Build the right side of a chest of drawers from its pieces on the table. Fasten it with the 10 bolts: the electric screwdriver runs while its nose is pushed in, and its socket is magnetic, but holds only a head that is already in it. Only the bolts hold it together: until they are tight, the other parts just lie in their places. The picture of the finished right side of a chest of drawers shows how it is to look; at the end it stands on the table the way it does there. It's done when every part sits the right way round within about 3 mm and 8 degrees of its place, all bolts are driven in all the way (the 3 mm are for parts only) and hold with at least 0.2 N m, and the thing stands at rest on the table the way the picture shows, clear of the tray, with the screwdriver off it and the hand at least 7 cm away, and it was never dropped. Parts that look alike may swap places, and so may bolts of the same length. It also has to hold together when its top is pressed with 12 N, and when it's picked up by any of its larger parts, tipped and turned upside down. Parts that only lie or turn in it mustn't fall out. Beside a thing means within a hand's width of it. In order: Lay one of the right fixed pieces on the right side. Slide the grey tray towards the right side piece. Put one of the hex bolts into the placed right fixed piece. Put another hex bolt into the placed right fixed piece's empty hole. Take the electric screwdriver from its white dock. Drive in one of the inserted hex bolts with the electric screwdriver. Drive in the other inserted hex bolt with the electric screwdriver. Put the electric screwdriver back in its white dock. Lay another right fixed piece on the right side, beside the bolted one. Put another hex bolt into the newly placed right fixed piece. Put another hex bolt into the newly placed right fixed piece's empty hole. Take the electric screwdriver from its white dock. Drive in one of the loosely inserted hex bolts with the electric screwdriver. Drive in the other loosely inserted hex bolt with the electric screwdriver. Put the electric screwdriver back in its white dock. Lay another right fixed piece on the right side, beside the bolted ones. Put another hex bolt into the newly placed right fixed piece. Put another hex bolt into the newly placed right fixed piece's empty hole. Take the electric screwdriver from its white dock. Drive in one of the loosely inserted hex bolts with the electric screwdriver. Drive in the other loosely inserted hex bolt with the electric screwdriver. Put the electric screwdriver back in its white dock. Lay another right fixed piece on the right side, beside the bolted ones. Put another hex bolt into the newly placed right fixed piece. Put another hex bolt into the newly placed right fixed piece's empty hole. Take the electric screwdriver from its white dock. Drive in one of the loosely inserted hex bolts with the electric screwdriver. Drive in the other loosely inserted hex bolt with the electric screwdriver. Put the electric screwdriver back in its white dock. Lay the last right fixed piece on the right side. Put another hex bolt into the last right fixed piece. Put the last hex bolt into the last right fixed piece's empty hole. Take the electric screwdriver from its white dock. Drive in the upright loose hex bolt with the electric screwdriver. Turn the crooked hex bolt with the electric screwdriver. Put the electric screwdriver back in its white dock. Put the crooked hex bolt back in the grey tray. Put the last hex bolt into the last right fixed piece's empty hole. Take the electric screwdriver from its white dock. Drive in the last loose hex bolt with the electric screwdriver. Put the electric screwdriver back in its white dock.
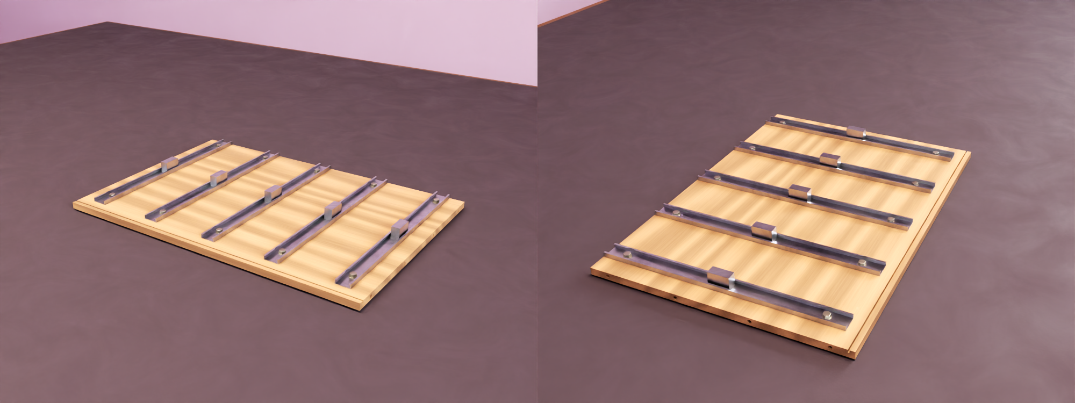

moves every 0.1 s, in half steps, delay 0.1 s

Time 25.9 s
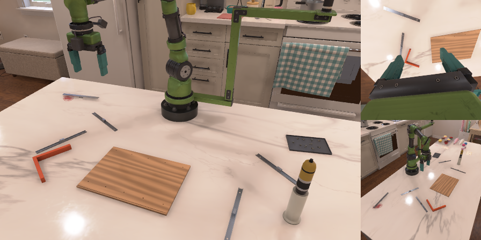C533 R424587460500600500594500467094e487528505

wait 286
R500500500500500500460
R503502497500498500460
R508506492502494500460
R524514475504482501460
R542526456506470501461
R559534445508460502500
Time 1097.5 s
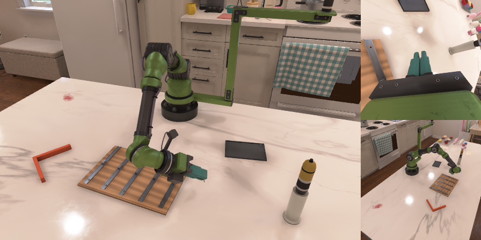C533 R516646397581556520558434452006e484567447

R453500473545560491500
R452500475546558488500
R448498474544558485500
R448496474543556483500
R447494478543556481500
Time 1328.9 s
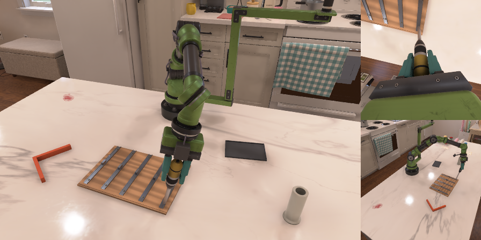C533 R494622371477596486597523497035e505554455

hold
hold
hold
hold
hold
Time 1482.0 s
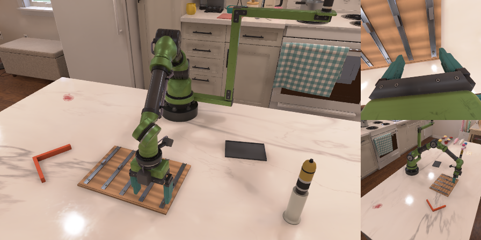C533 R478652383500600500593500464090e491559451

R502512500
R502518500500500500507
R500520500
R498516500
R498508500
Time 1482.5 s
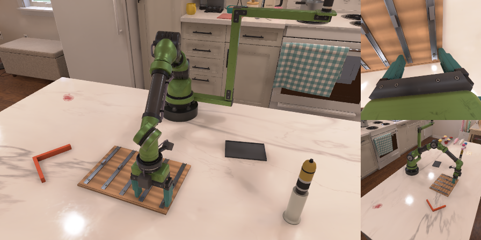C533 R479656383500600500593500464087e491560450

R500502498
hold
R500500500500500498492
hold
hold
hold
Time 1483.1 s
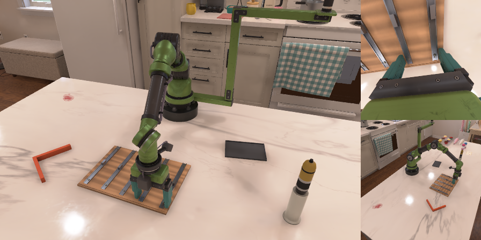C533 R478657383501600500593500464087e490561450

hold
hold
hold
hold
hold
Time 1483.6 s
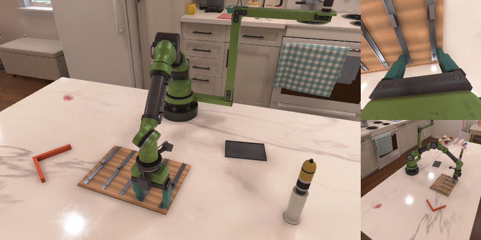C533 R479657383501600500593500463080e490561450

hold
hold
hold
hold
hold
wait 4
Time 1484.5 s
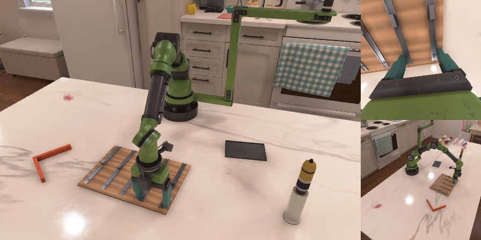C533 R479657383501600500593500463080e490561450

hold
hold
hold
hold
hold
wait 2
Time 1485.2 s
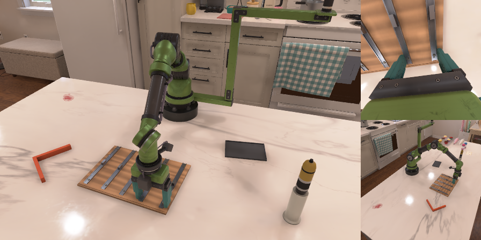C533 R479657383501600500593500463080e490561450

hold
hold
hold
hold
hold
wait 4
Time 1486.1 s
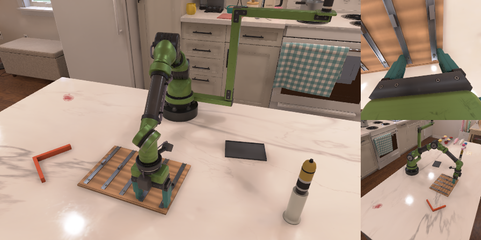C533 R479657383501600500593500463080e490561450

hold
hold
hold
hold
hold
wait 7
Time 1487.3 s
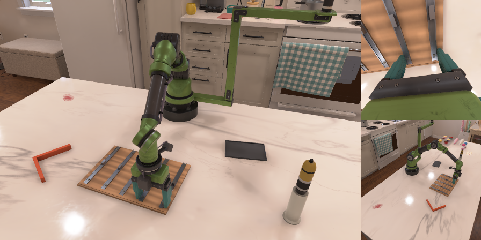C533 R479657383501600500593500463080e490561450

hold
hold
hold
hold
hold
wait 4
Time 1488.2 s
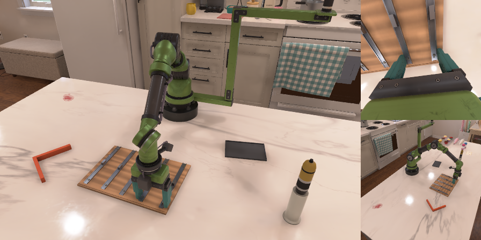C533 R479657383501600500593500463080e490561450

hold
hold
hold
hold
hold
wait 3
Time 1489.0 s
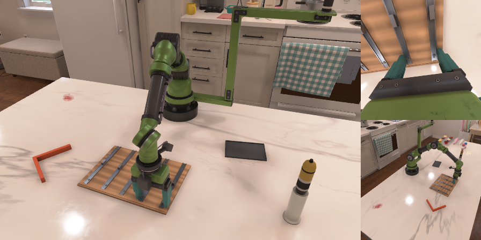C533 R479657383501600500593500463080e490561450

hold
hold
hold
hold
hold
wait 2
